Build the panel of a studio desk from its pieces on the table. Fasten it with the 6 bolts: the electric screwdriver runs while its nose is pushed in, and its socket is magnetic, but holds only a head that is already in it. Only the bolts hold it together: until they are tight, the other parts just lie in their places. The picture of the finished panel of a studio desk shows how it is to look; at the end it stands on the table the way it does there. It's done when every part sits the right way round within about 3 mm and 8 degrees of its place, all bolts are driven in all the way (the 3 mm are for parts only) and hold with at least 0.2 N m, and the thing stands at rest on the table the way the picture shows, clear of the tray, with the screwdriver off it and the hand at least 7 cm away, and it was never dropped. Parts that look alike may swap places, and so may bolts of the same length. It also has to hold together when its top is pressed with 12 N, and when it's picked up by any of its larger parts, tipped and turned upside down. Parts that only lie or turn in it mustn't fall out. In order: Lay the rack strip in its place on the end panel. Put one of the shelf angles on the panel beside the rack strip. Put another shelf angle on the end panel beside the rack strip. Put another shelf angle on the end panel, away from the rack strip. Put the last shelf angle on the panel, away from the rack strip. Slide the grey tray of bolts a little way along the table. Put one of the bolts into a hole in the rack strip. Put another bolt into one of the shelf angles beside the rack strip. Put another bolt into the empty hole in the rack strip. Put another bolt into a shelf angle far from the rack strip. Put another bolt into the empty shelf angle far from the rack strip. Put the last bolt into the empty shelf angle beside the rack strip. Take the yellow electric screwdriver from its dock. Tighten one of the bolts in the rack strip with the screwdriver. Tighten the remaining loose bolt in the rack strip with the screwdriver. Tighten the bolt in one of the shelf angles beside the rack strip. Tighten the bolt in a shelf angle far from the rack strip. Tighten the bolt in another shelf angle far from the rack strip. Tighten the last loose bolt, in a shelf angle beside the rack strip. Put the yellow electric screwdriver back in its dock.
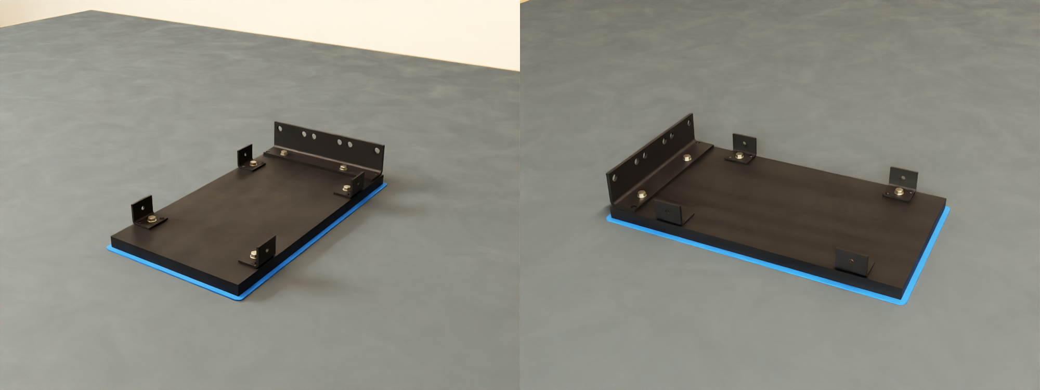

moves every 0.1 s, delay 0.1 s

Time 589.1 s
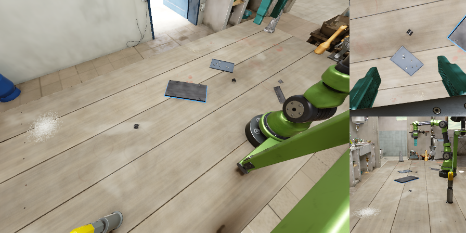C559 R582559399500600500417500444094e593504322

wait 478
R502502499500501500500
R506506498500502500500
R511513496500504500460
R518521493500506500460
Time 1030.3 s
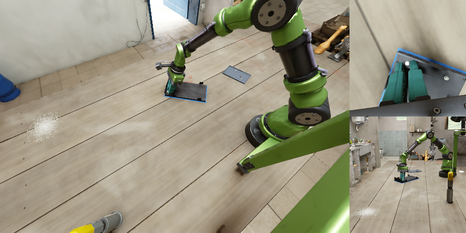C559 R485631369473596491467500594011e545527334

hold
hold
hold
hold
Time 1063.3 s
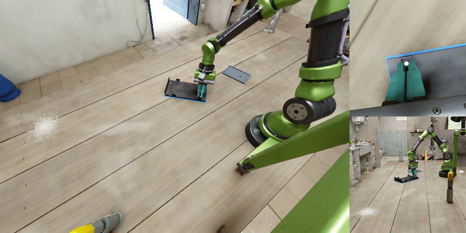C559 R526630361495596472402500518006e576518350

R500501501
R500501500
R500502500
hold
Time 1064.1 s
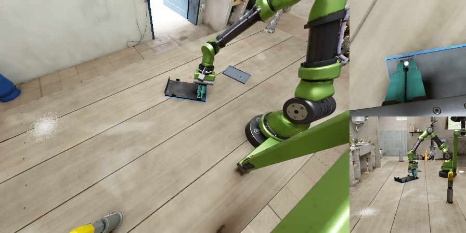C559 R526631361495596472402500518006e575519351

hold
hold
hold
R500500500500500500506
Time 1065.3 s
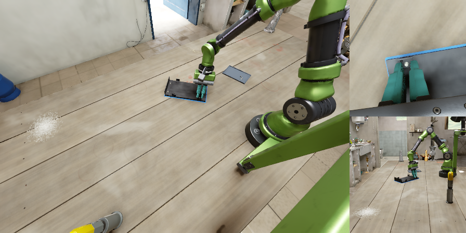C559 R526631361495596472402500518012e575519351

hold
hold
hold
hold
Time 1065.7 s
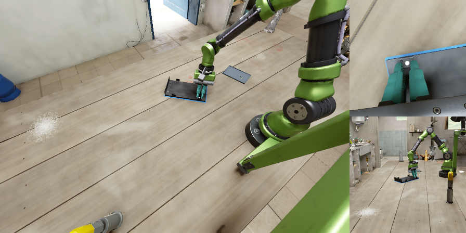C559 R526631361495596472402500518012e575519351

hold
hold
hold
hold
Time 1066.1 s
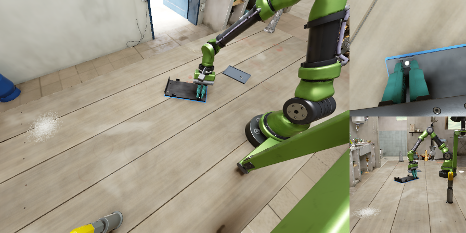C559 R526631361495596472402500518012e575519351

hold
hold
hold
hold
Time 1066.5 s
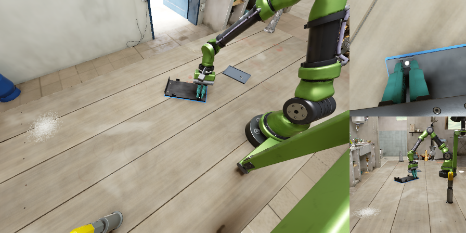C559 R526631361495596472402500518012e575519351

hold
hold
hold
hold
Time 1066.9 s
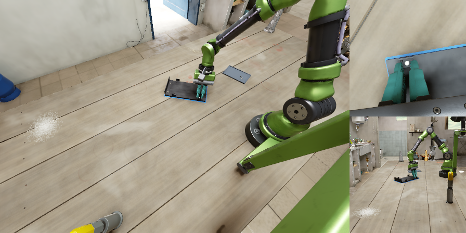C559 R526631361495596472402500518012e575519351

hold
hold
hold
hold
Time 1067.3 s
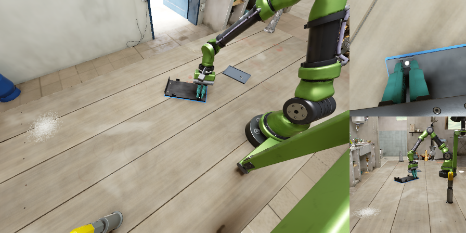C559 R526631361495596472402500518012e575519351

hold
hold
hold
hold
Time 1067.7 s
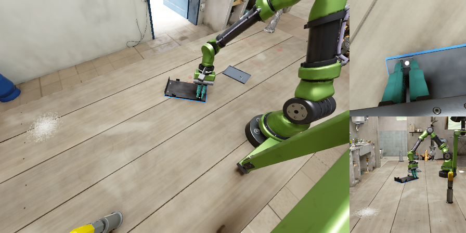C559 R526631361495596472402500518012e575519351

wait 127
R500499500
R500496500
R499492501
R499489501
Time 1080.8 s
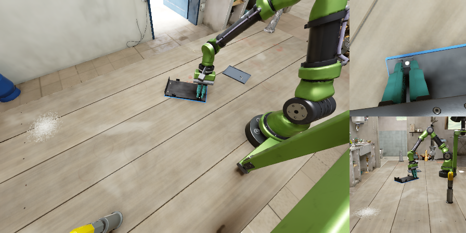C559 R526630361495596472402500518012e576519351

R500488501
R502489501501499500500
R505488505501496500505
R512485514502493499500
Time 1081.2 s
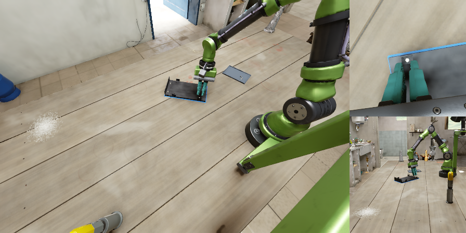C559 R526625361495596472402500517012e577517348

R520484522503490499500
R527485529504486500500
R533488531505484500500
R538492531505484500500
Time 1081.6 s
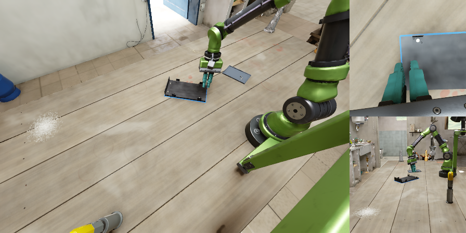C559 R534619370499597476400500502014e582514346

R541496530505484500500
R542498529505484500500
R543499526505484501500e518498499
R545499523505484501500
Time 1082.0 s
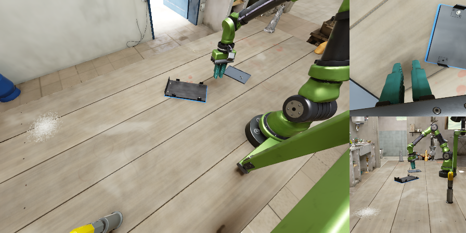C559 R551616384503599484403500478017e588512345

R546500520505483501500
R546503517504483501500
R545508513504484502500
R545513510504484502500
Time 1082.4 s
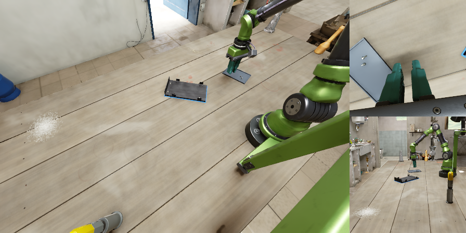C559 R571617393504600492411500454017e596511343

R543517508504485502500
R537519506504488502500
R528518503503491502500
R517515501502493501500e506504506
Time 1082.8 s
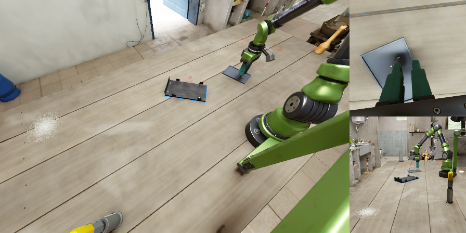C559 R589624397501600498423500436017e604512344

R509512500501496500500
R503508501
R501504501500500500500
hold
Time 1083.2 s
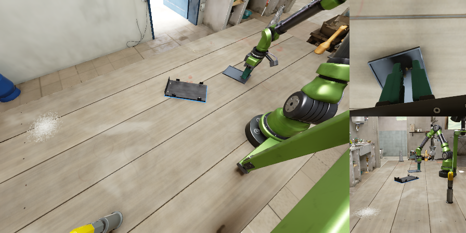C559 R594629398500600500428500431017e606514346

hold
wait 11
R500501500
R500503500500499500500
R499505500
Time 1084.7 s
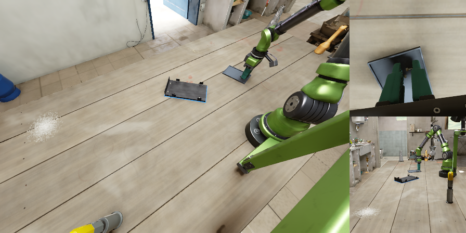C559 R594630398500600500428500431017e606514347

R499506500500499500500
R500507500500499500500
R500507500500499500500
R499505500
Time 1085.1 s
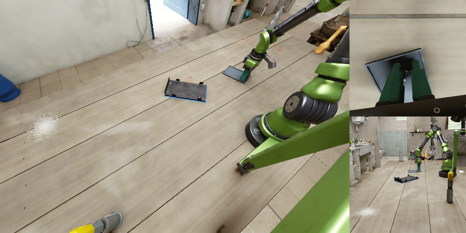C559 R594632398500600500429500430017e606515349

R499503500
R500502501
hold
hold
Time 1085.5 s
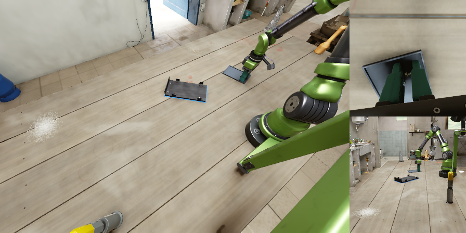C559 R594634398500600500429500429017e606516350

R500500500500500500497
hold
hold
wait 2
R500500500500500500497
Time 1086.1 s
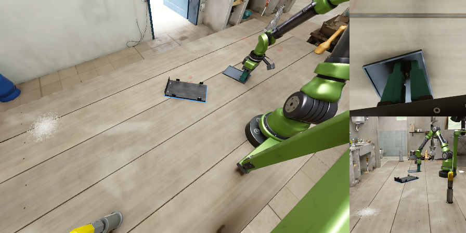C559 R594634398500600500429500429014e606516350

hold
R500500500500500500497
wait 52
R498497501
R496491505500502500500
R491489514500507500500
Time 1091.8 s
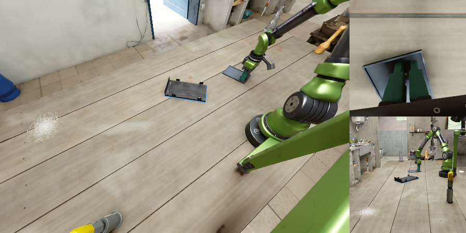C559 R594634398500600500429500429012e606516350

R482495526500512500500
R480503529500513500500
R487508519500509500500
R495508508500505500500
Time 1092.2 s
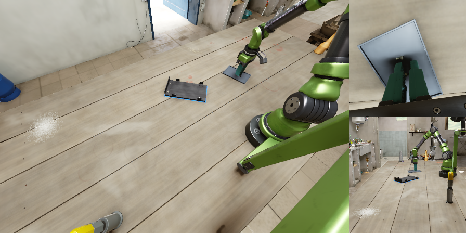C559 R587631407500600500420500441012e602519354

R499506503
hold
R499501500
hold
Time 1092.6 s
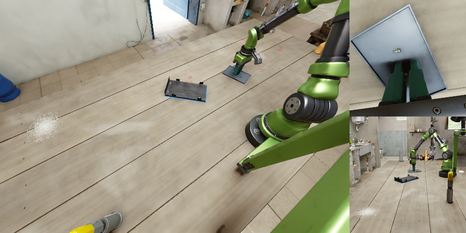C559 R586634410500600500417500444012e601521357

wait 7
R500500500500500500507
hold
hold
hold
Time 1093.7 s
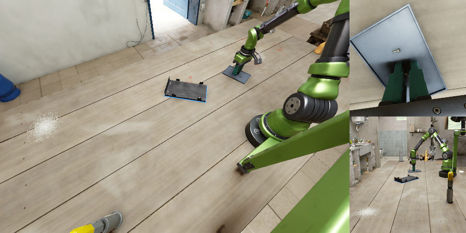C559 R586634410500600500417500444012e601521357

hold
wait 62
R500499500500499500500
R500496500500496500500
R500492500501492501500
